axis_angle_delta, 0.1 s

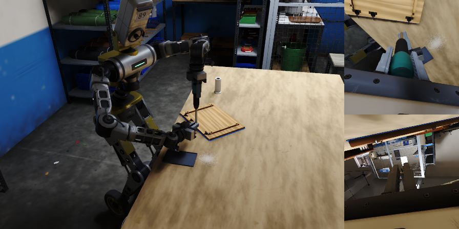R 466 -13 74, 0 99 -14, -100 0 0, 10. L 466 -2 247, 0 0 -100, 84 -54 0, 36. Base. Camera 1148 -1082 888, -53 68 -51, 80 59 -4

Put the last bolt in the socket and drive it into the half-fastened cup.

right position: 0.0 0.0 0.0; gripper: 0.7
left position: -0.1 0.0 0.4; rotation: -0.41 0.77 -0.49 0.1; gripper: 2.6
base: 0.0 0.0 0.0
